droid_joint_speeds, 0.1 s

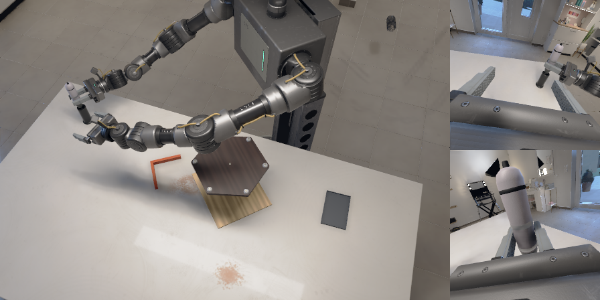R joints 45 27 -53 50 16 5 -126, 829 -336 154, 99 17 0, 17 -99 0, 34. L joints 78 4 -100 45 -3 12 -95, 796 -88 244, 55 -78 -30, -82 -58 0, 110. Torso joints 751. Base. Camera 659 969 1402, -21 -52 -83, -91 41 -3

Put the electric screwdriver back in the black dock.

[0.00, -0.03, 0.00, -0.08, 0.01, 0.05, 0.00, 1.00, 0.00, -0.01, 0.00, -0.01, 0.00, 0.01, 0.00, 0.00, 0.000, 0.000, 0.000, 0.00]
